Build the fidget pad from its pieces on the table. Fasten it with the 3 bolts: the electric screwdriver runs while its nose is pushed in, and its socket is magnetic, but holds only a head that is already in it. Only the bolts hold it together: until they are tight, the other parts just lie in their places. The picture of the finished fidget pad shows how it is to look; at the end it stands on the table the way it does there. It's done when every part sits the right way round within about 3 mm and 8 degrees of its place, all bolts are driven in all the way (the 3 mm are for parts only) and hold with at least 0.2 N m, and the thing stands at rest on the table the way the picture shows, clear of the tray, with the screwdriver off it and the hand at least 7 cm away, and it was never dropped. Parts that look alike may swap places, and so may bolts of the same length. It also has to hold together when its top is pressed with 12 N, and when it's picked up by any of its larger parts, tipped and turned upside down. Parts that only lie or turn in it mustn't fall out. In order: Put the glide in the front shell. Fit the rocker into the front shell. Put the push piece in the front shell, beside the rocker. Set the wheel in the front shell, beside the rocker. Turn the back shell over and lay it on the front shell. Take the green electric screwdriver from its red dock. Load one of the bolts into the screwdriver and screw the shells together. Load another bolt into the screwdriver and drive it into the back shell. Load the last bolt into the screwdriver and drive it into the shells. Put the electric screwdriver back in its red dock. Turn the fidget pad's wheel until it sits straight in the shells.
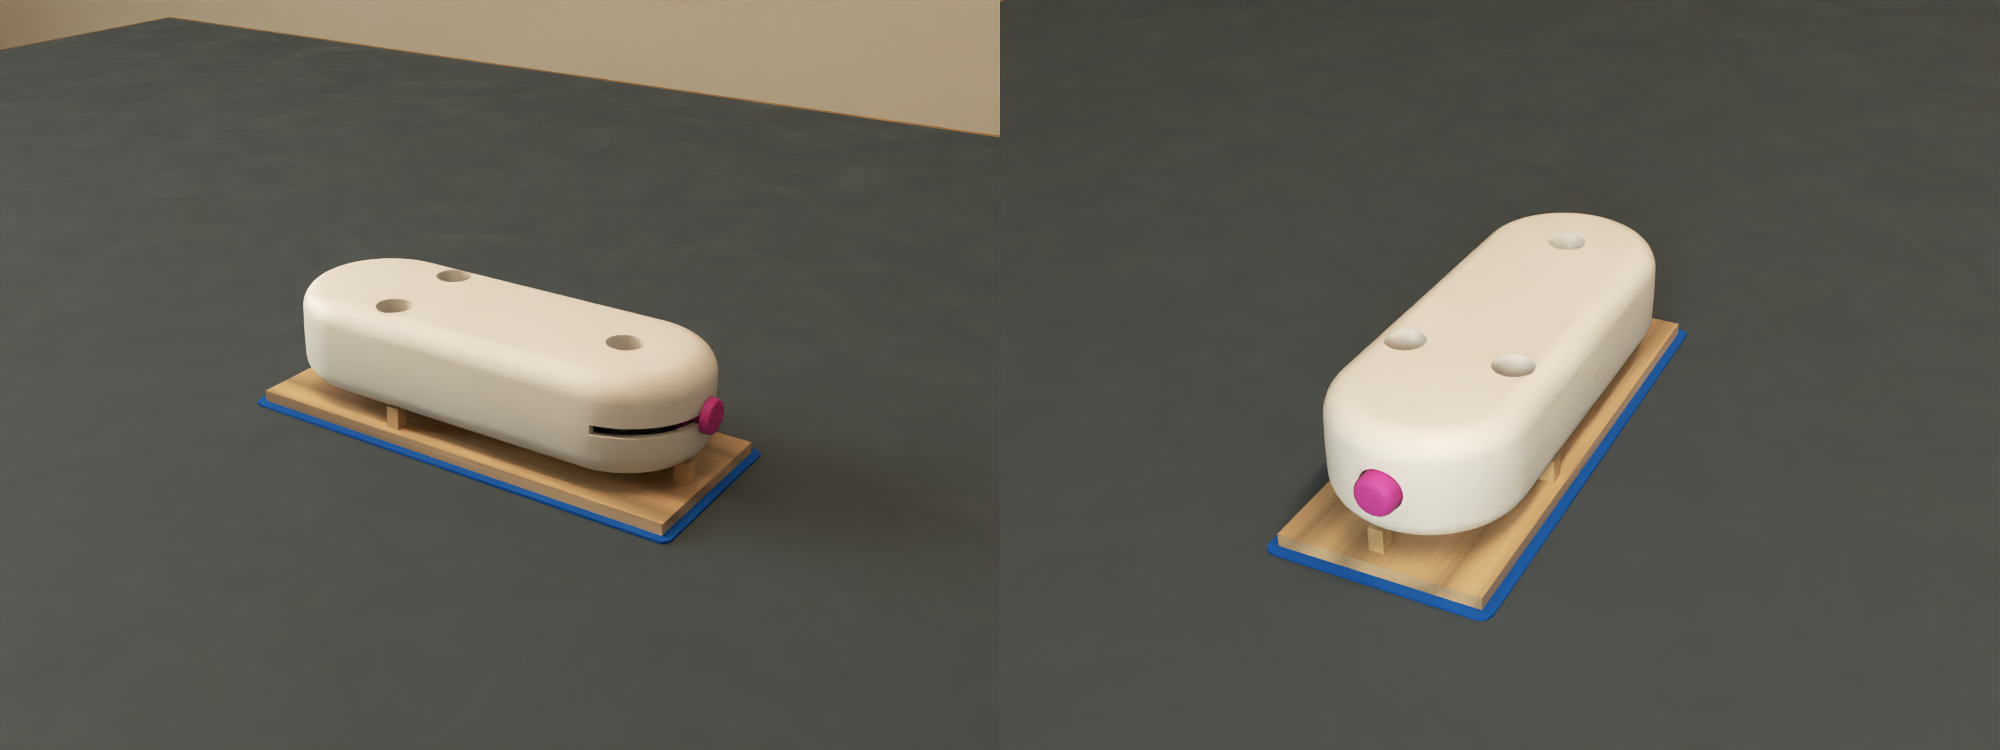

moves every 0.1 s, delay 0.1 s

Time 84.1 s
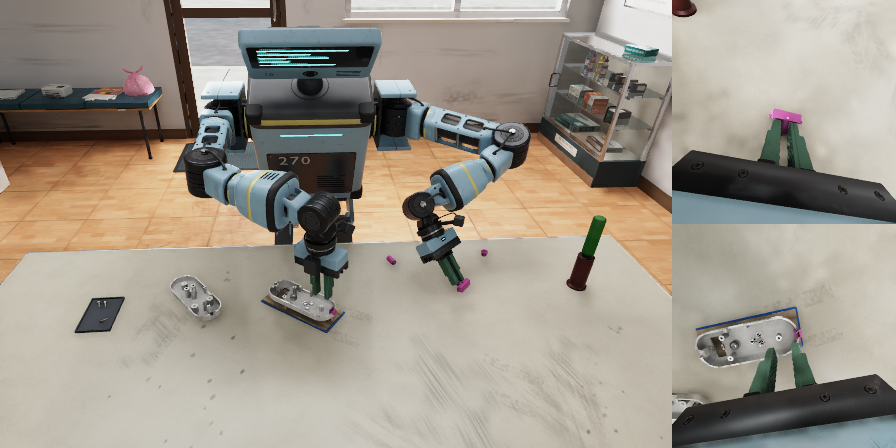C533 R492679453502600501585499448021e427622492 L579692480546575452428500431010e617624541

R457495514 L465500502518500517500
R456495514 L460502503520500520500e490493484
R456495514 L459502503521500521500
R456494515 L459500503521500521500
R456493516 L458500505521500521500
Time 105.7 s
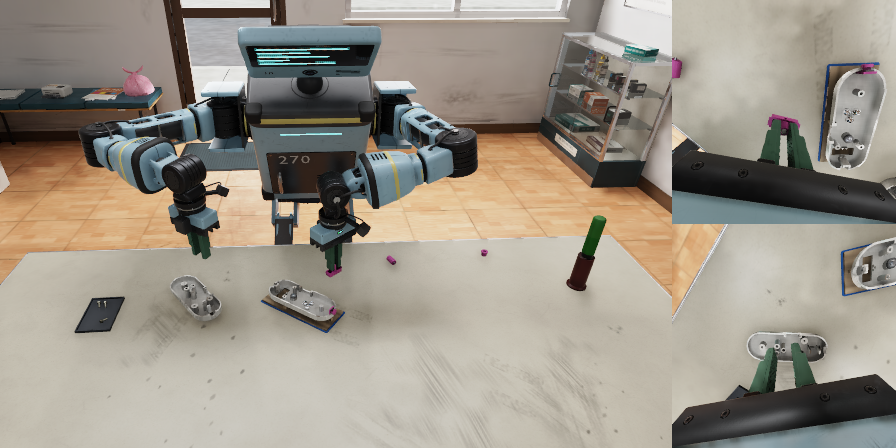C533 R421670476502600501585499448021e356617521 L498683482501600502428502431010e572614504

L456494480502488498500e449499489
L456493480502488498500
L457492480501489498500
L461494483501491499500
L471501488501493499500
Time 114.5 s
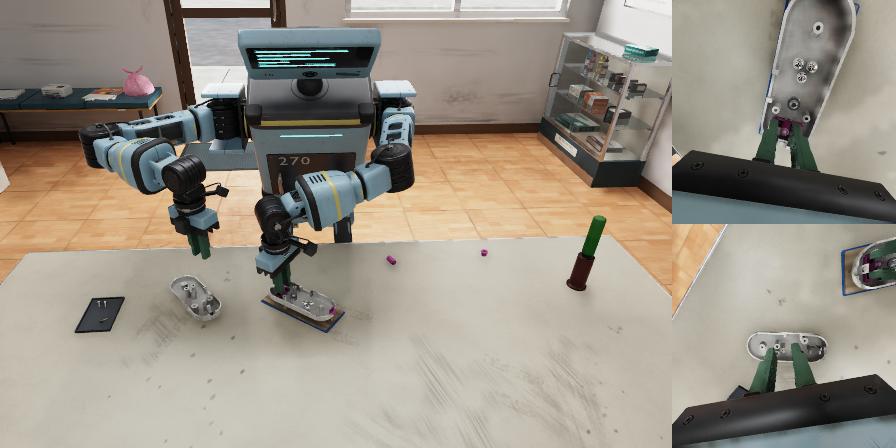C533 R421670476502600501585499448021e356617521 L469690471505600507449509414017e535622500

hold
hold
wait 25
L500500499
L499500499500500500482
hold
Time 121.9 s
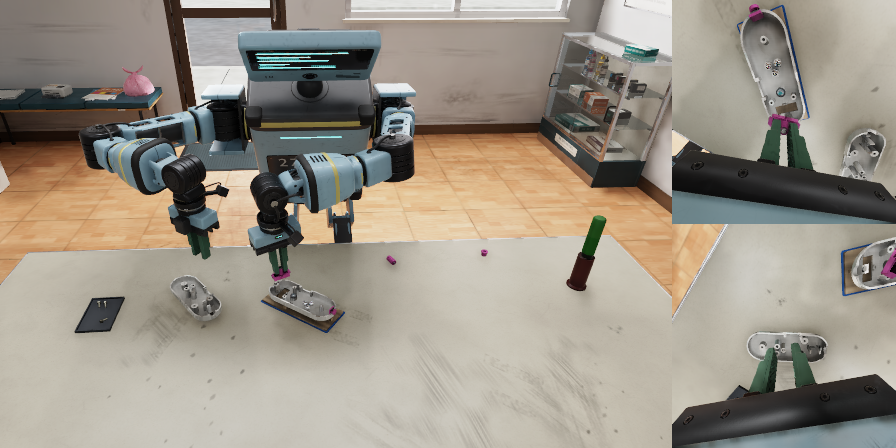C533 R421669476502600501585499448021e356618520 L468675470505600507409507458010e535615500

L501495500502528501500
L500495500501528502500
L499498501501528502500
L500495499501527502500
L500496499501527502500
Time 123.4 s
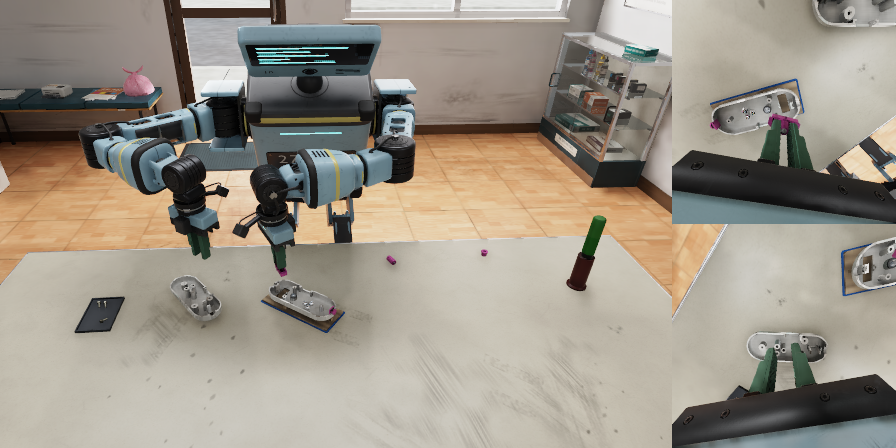C533 R421670476502600501585499448021e356618521 L468671470505600506456497590010e535616500

L500504501502528502500
L500503500501527502500
L500508500502527502500
L499505499501528502500
L499507500501527502500
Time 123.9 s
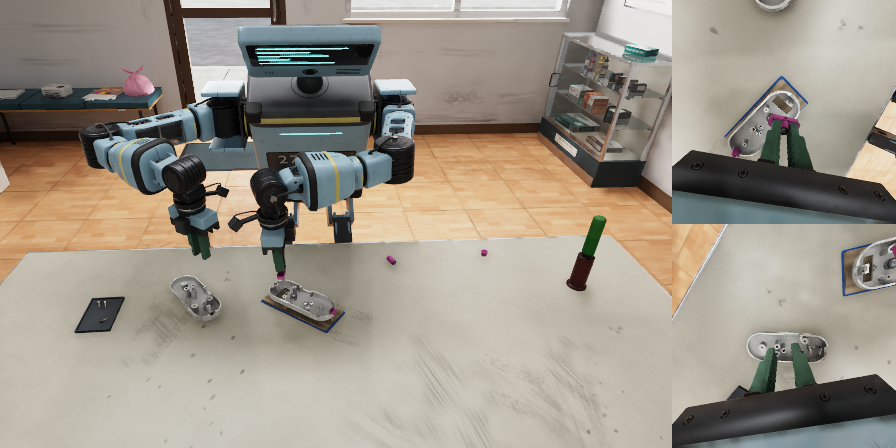C533 R421670476502600501585499448021e356618521 L468673470505600506506494600010e535617500

L500509500501525502500
L499510500501522502500
L499513499500516501500
L499515500500509500500
L500515500500504500500
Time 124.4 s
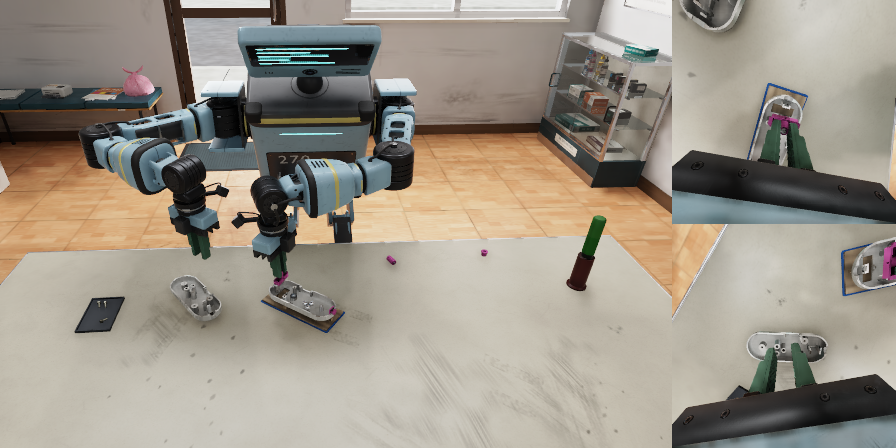C533 R421670476502600501585499448021e356618521 L468679470504600506547493588010e535621500

L501513500
L502510500
L501505501
hold
hold
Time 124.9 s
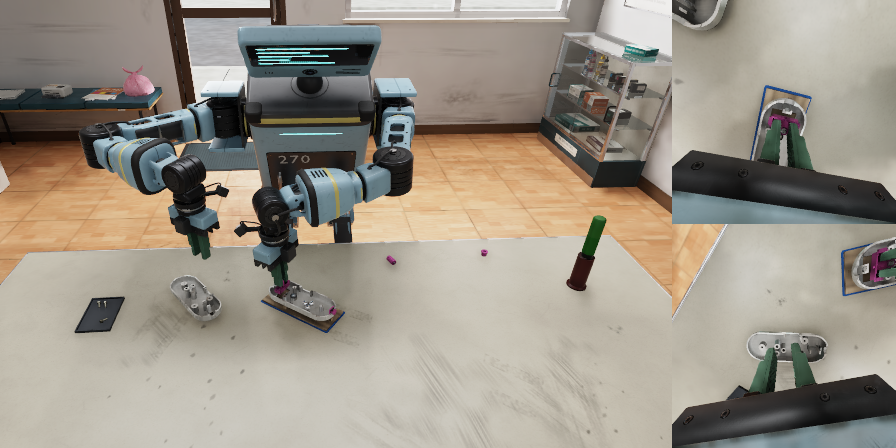C533 R421670476502600501585499448021e356618521 L468685470505600505551493586010e535624500

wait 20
L500501500
L500502500501500499500
L500504499
L500505500
L500505500
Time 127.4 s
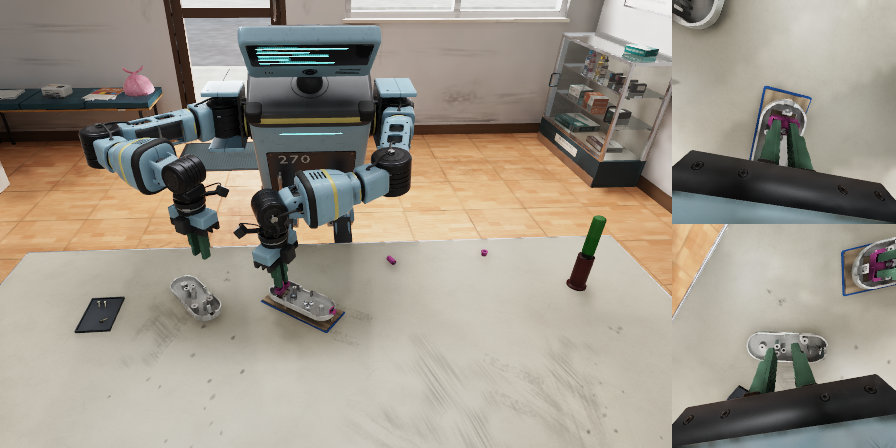C533 R421670476502600501585499448021e356618521 L468686470506600506550492586010e534624500

L501505499
L500505499
L500506500
L500500500
hold
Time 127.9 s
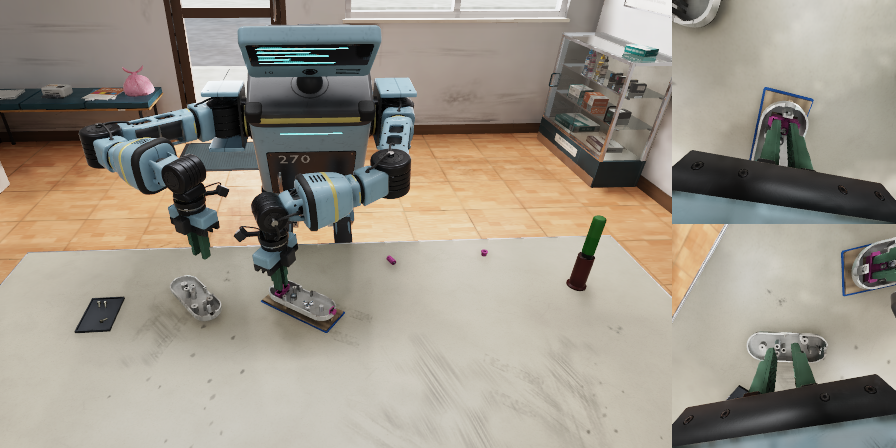C533 R421670476502600501585499448021e356617521 L468688470506600506550492586010e534626500

hold
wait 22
L499500501
L498500502
L498500502
L498500501
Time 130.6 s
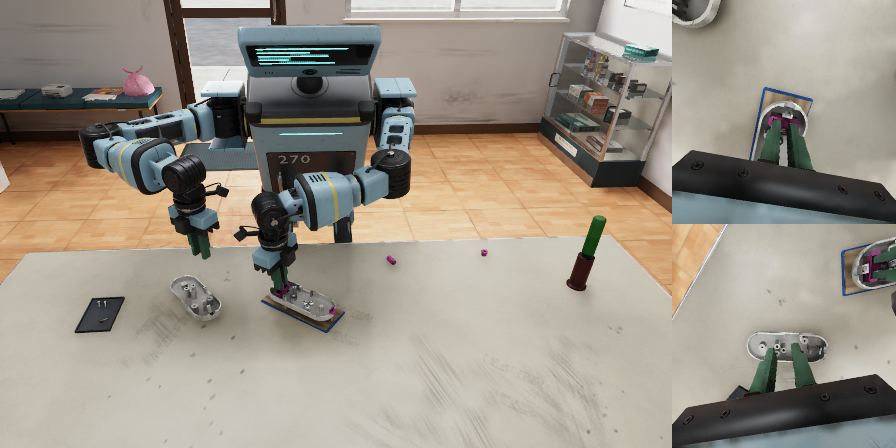C533 R421670476502600501585499448021e356618521 L468687470506600506550492586010e534626500

L499500501
hold
L500501501
hold
L500502500
L500503500
L500504500
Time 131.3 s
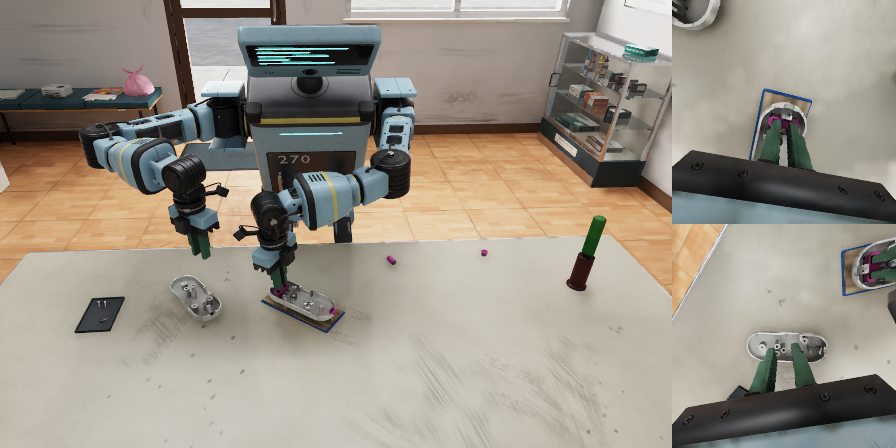C533 R421670476502600501585499448021e356618521 L468687470506600506550492586010e534626500

L500505500
L500506500
L500500500
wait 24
L501500499
hold
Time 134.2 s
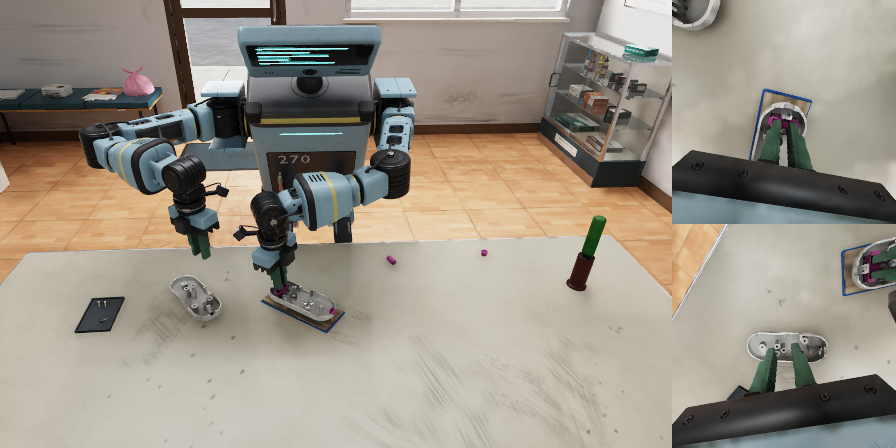C533 R421670476502600501585499448021e356618521 L468687470506600506550492586010e534626500

L501501500
L500501500
hold
L499500500
L499501501
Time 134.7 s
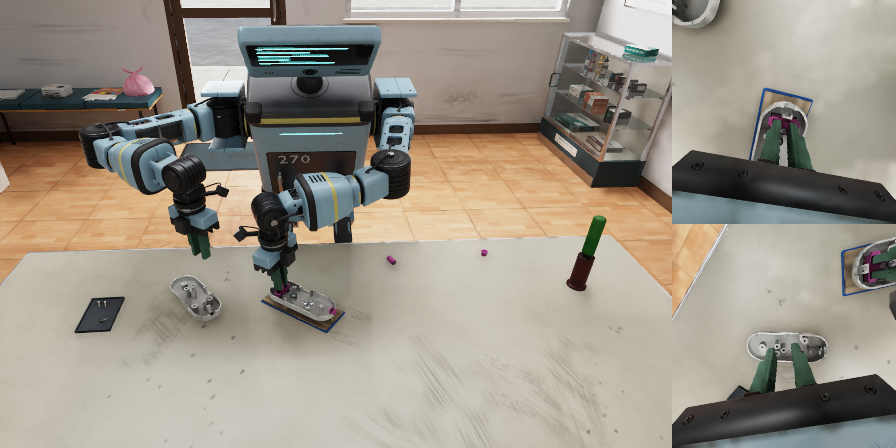C533 R421670476502600501585499448021e356618521 L468688470506600506550492586010e534626500

hold
L500502501
L500502500
L500503500
hold
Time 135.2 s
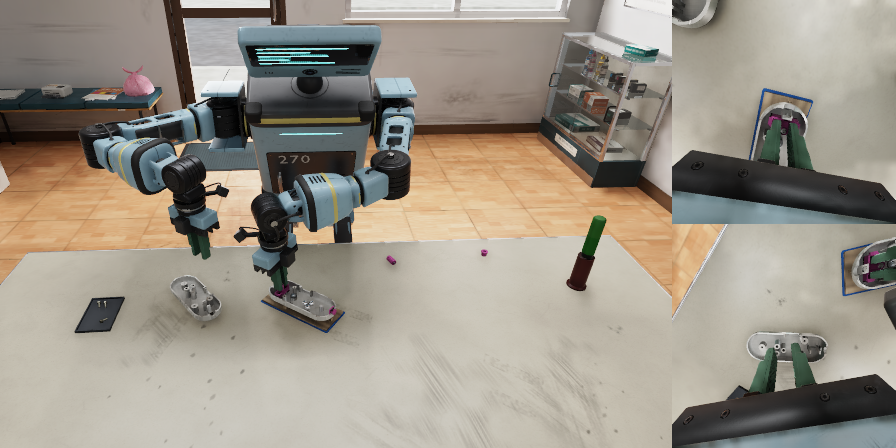C533 R421670476502600501585499448021e356618521 L468688470506600506550492586010e534626500

L500502500
L500503499
L501504499
L500503500
L500503500
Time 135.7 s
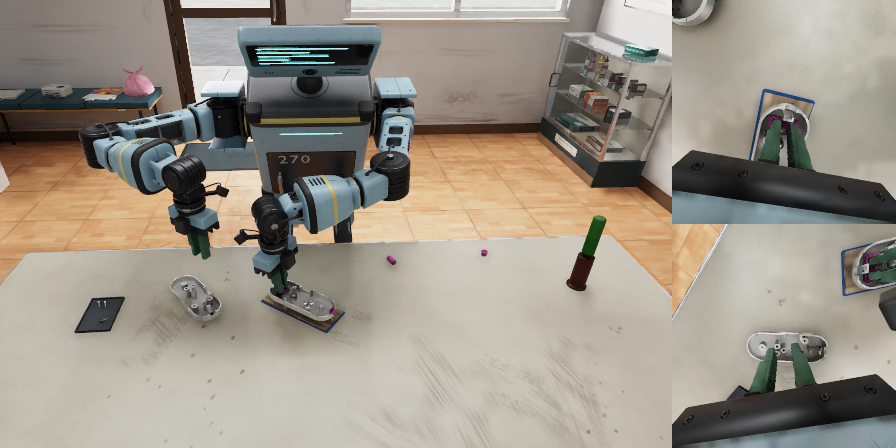C533 R421670476502600501585499448021e356618521 L468690470506600506550492586010e534627501

hold
hold
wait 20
L500501500500501500514
L500501500500501500507
hold
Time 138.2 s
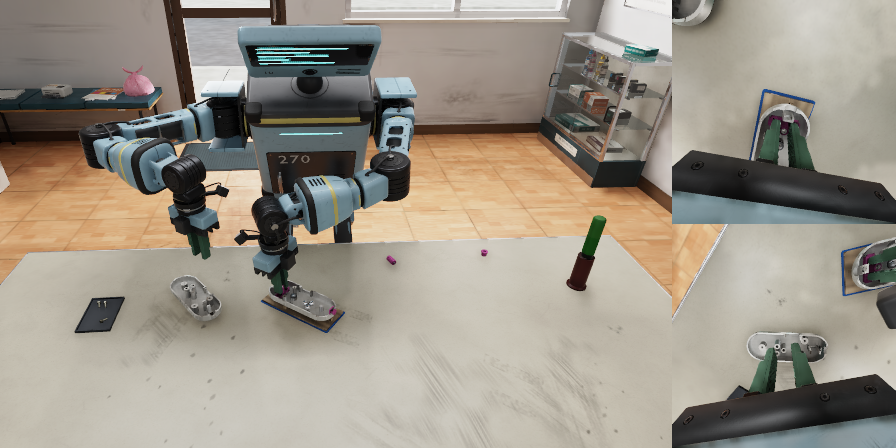C533 R421670476502600501585499448021e356618521 L468690470505600506551492586020e534628501

hold
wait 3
L501500502
L502500503
L502500503
L501500503
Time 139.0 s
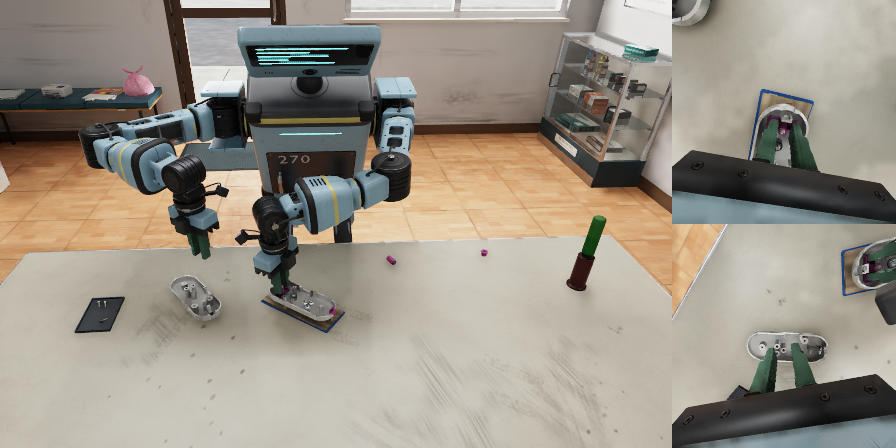C533 R421670476502600501585499448021e356618521 L469690471506600506551492586017e535628500

hold
hold
L500500500
L499500499
L498500498
L498500498
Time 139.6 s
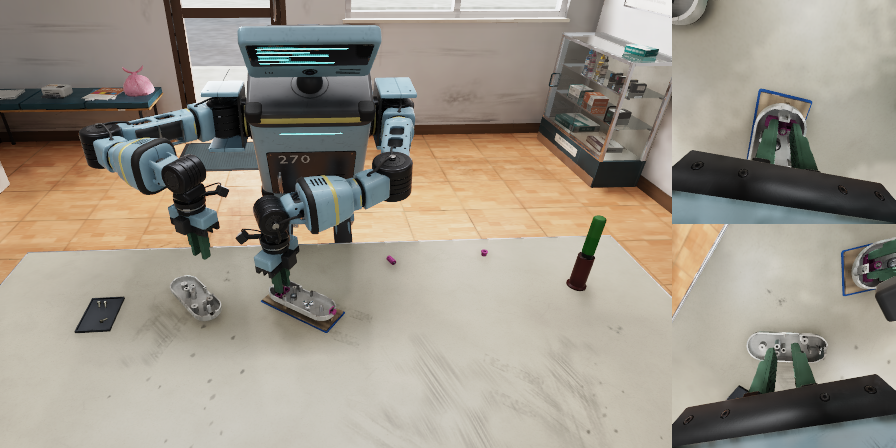C533 R421670476502600501585499448021e356618521 L469690471506600506551492586017e535628500

hold
hold
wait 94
L500498499
L500494499
L500487500500499500500
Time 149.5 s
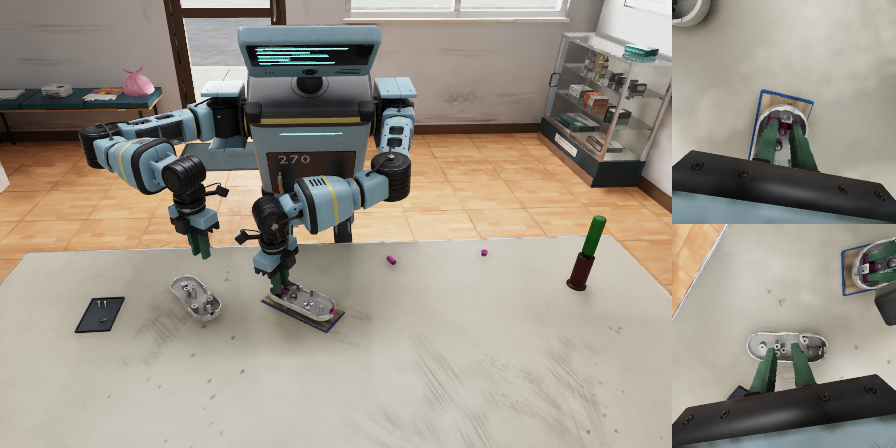C533 R421670476502600501585499448021e356618521 L468690470506600506551492586017e534628500

L501481500
L507478502500497500514
L517480505500493499500
L528488509499487499500e533490498
L537496512499483500500
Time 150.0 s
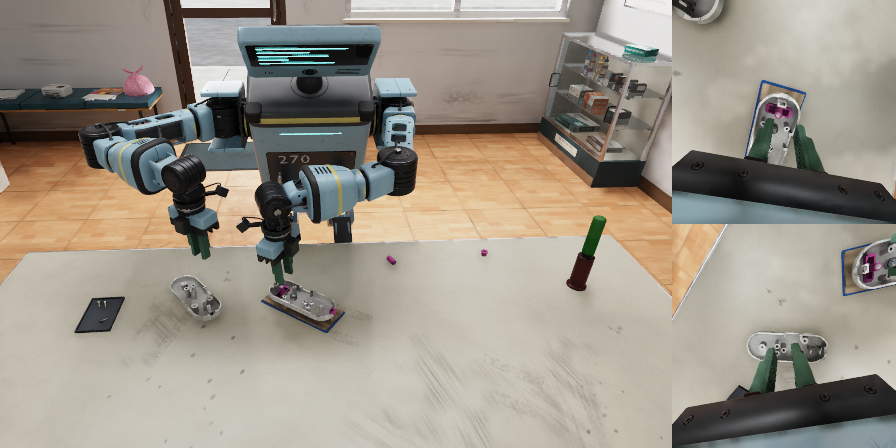C533 R420670476502600501585499448021e356618521 L472681471506600506546492588032e539623500

L543500514499480500500
L545503515499479499500
L547503515499479499500e550500509
L548503517499479499500
L548503517499479499500
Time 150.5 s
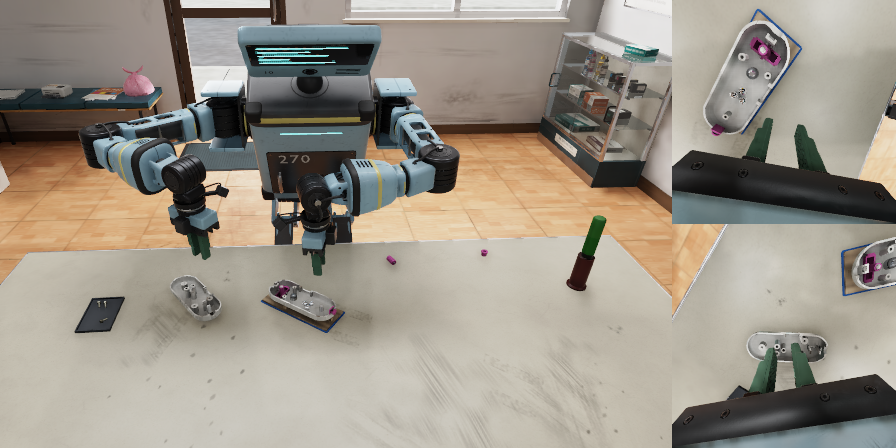C533 R421670476502600501585499448021e356618521 L494680478504600505512495599031e564622502

L547504517499479500500
L546505516500479500500e545500522
L545504516500479499500
L545503515499479499500
L547504515499479500500
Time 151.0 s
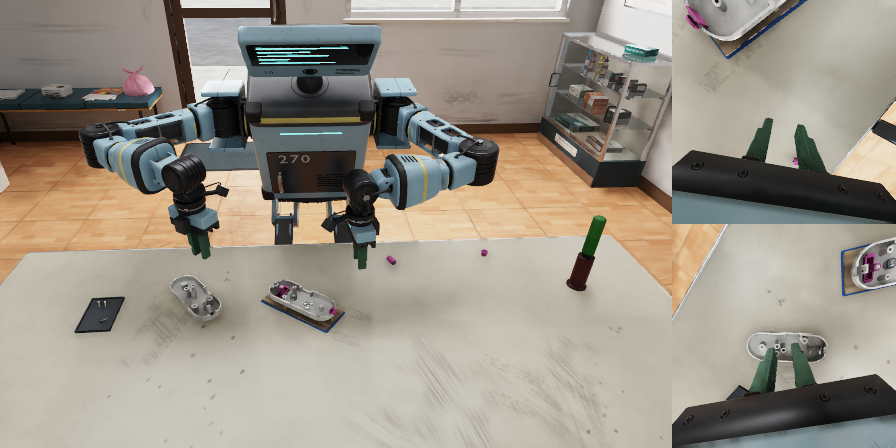C533 R421669476502600501585499448021e356617521 L519682487503600504473497596031e590622512

L548503515499479500500
L547502515500479500500e537497536
L546501515500479499500
L546500516499479499500
L545501517499480500500
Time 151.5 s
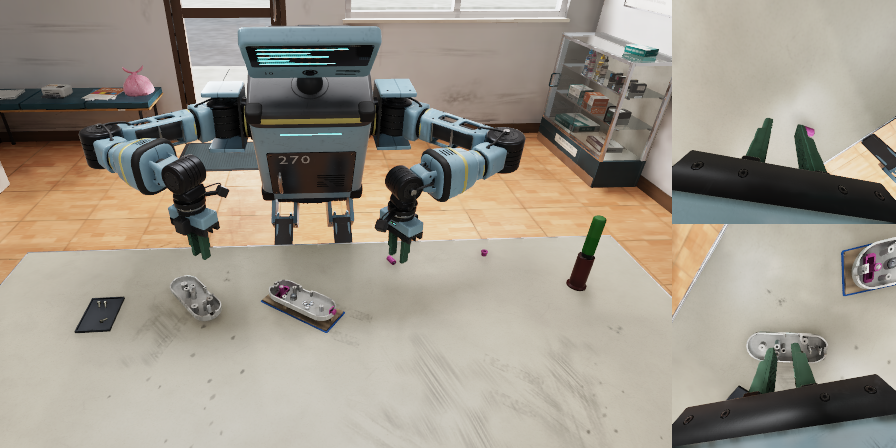C533 R421670476502600501585499448021e356618521 L545683495502600503438499578031e611622531

L546502518499479500500
L547502517499479500500
L545502515500479500500
L545502515500479500500
L546502516499479500500
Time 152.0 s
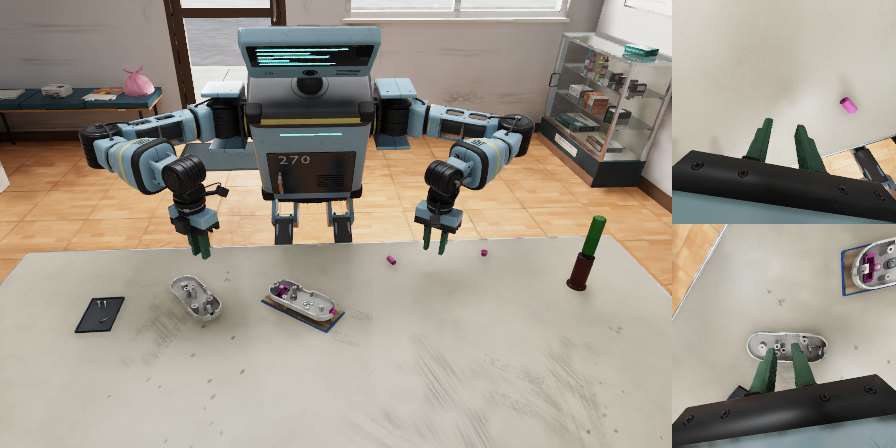C533 R421670476502600501585499448021e356618521 L569684504500600501413500549031e624622556

L547502517499480500500
L548502517500480500500
L548502517500479500500
L544502518499480500500
L536501515499484500500
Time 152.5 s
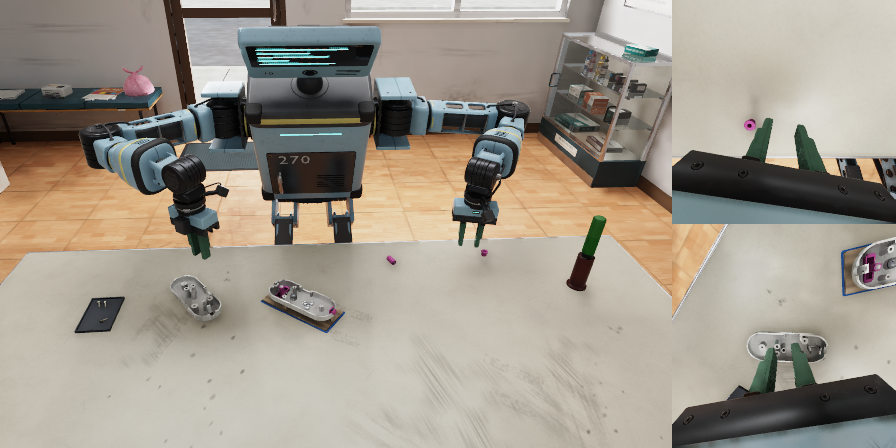C533 R421670476502600501585499448021e356618521 L595685513500600500401500512031e629620581

L525501509500489500500
L515501504500494500500
hold
hold
hold
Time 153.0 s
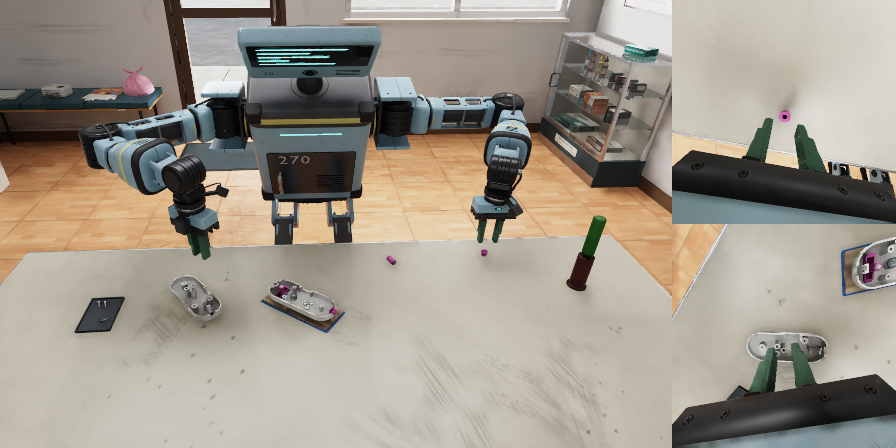C533 R421670476502600501585499448021e356618521 L607686517499600499400499494031e628618591

hold
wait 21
L500502499500499500500
L500506499501499499500
L499511499
L499515499
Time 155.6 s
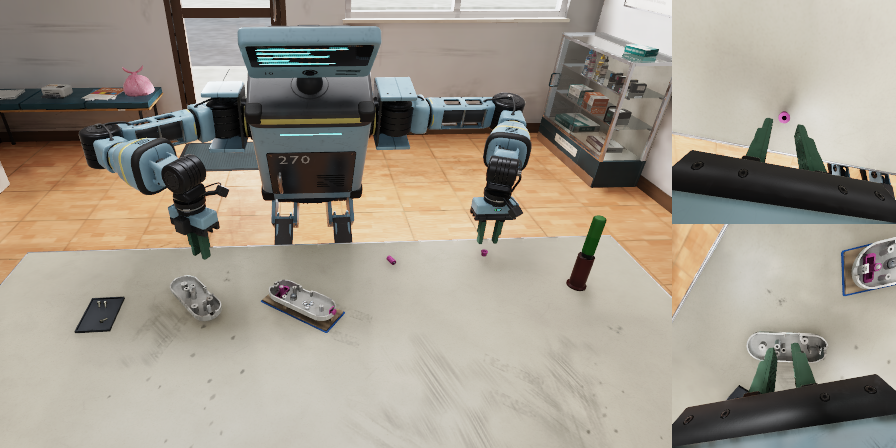C533 R421670476502600501585499448021e356618521 L607687517500600500400500493031e629619589

L499516500
L499516500
L500513500
L501508500
L501504499
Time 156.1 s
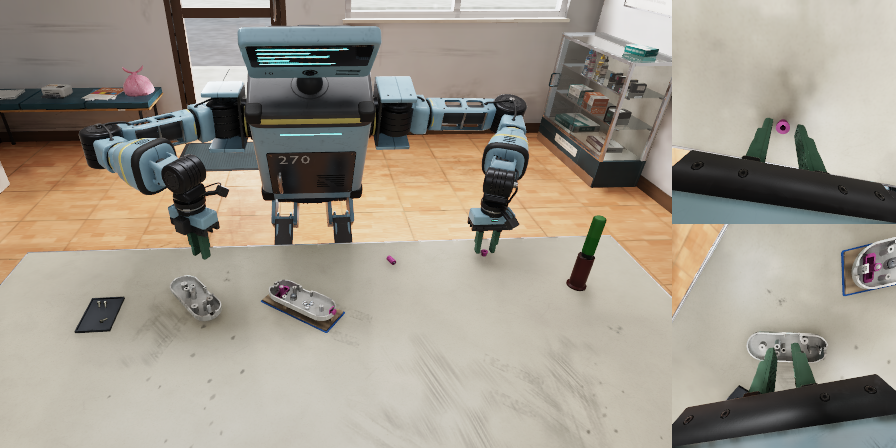C533 R421670476502600501585499448021e356618521 L606695517500600500400500493031e629619587

hold
hold
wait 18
L500500501
L500499501
L500499501500500500468
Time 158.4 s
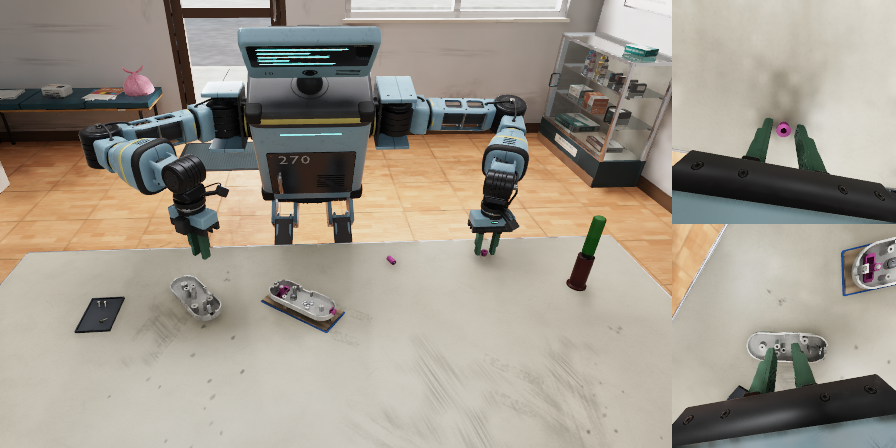C533 R421670476502600501585499448021e356618521 L607696517500600500400500493031e629620587

hold
hold
hold
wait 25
R502500500500501500505 L500498500
R507499501500505499500 L500493500
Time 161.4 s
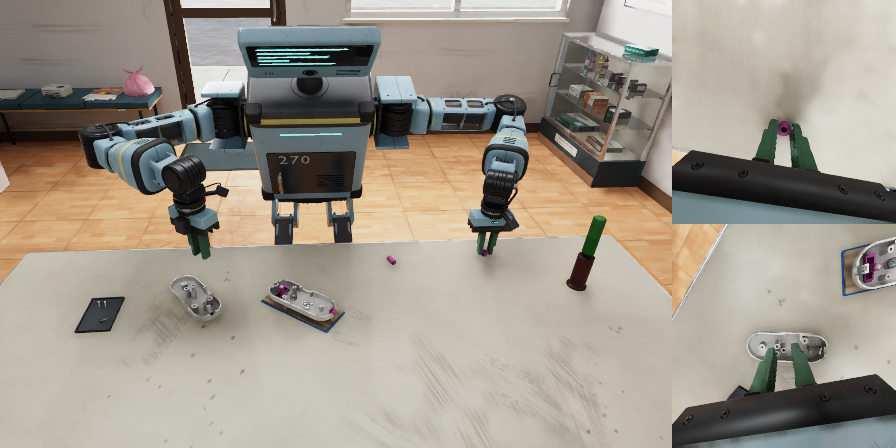C533 R421670476502600501585499448021e356618521 L606696517500600500400500493018e629619588

R514498502500510498500 L498488499
R523496503499517498500 L493482498501500502500
R530495503499522497500 L484480495503500505500
R534494503499525496500 L470483489504500508500
R534495502500526496500e516495485 L460487485506500511500
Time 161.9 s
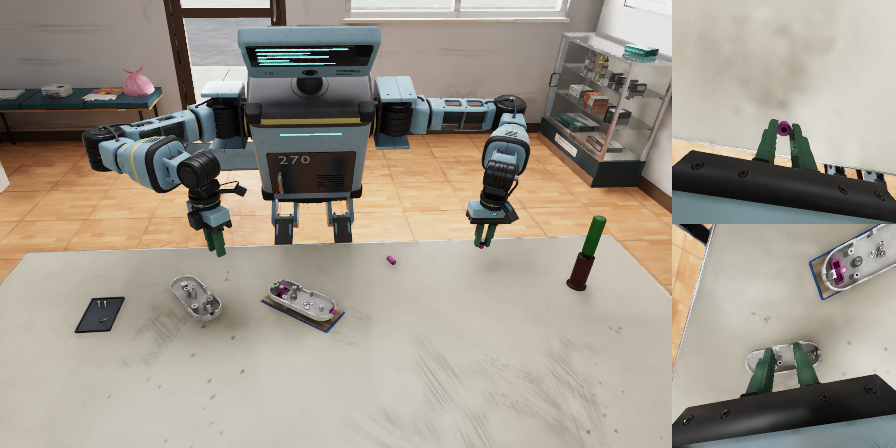C533 R432668478506600499567495426026e360618516 L602687515495600503400496493018e629619587

R534495502500526495500 L454489484507501513500e499502465
R535493502500527495500 L452490484507500514500
R535492503501527495500 L453491483506500514500e496500464
R535493503502527495500 L453492483507500514500
R536491502501527494500 L451489482506500515500
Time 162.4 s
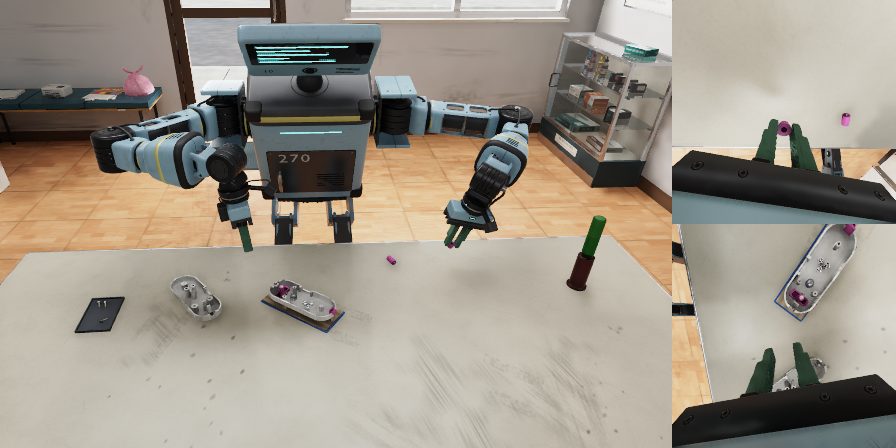C533 R450664479513599495523493403026e369615508 L577682507472595515404473492018e627621569

R537492502501527494500 L449489482507500515500
R536492503502527494500 L450489481507500514500e487503462
R534492503503526494500 L451490481507500514500
R533492502503524493500 L451489481506500514500
R529494501502521494500 L451488483506499514500e483507467
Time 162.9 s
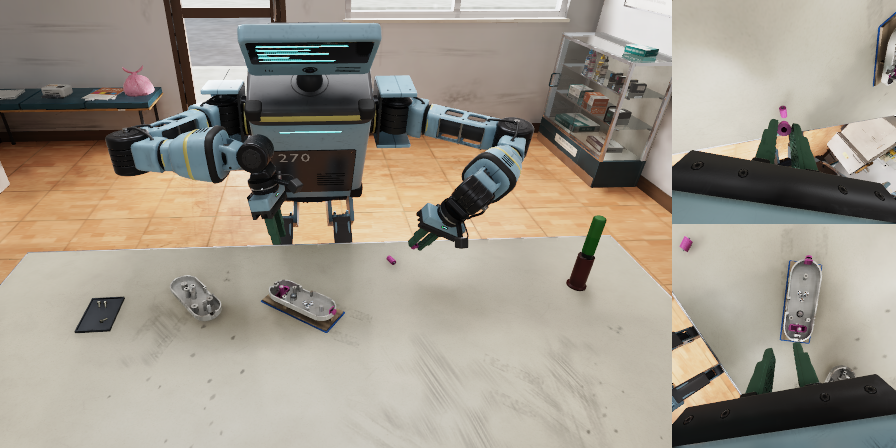C533 R470660480519598491474496404026e382613501 L550676497449582527414451487018e621623548

R520496501502515496500 L452486483506499514500
R512497502501509498500 L452486483507500515500
R505498501500504499500 L451487483507500515500
R501500501 L451488483507500514500e475511471
L453488482506499514500
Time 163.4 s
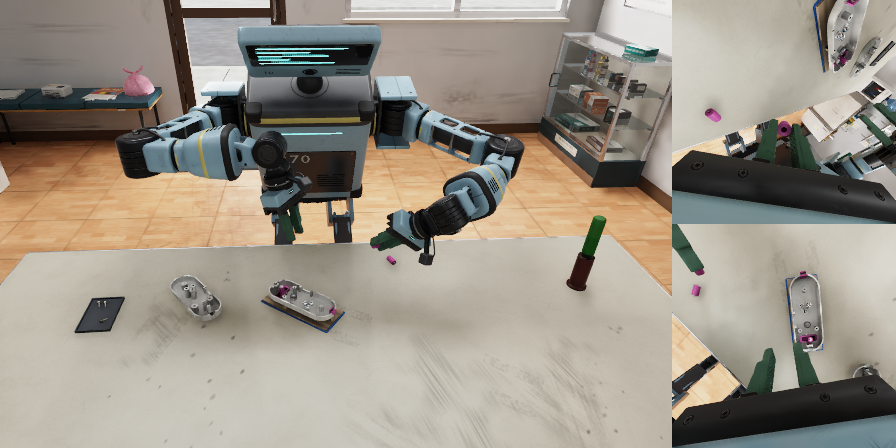C533 R477658480522597489455500411026e389613498 L524669488430561536430432479018e610628531

L453488481506499514500
L453487482507500514500
L453487483507500514500
L454489484506499513500e464526481
L459492487505499511500e466528487
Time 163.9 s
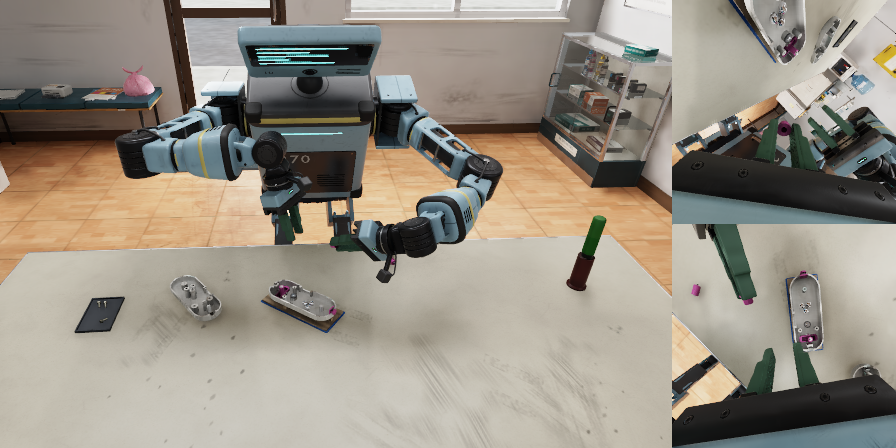C533 R477658480522597489455500411026e389613498 L498663479417537543449420469018e593637517

L467496494503500508500
L475499500502500504500
L484501503501499502500
L491502503
hold
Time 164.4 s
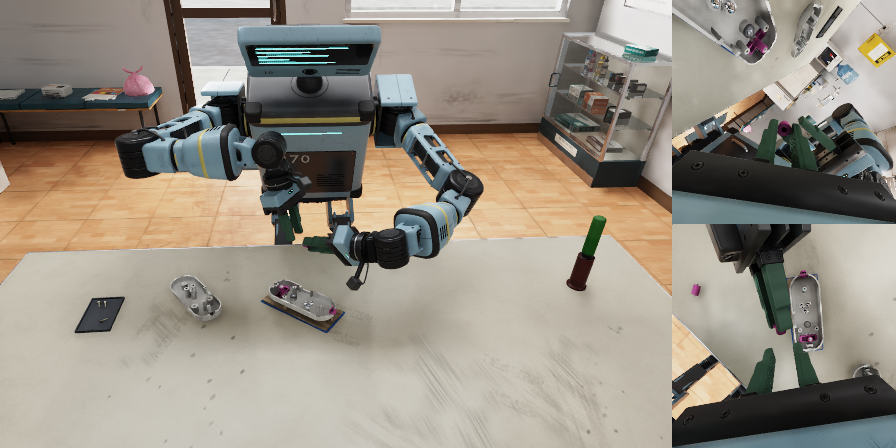C533 R477658481522597489455500411026e389613498 L484661477414526544457417465018e581645512

hold
L500500500
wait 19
R501501500
R503502499
R504505498
R506508497
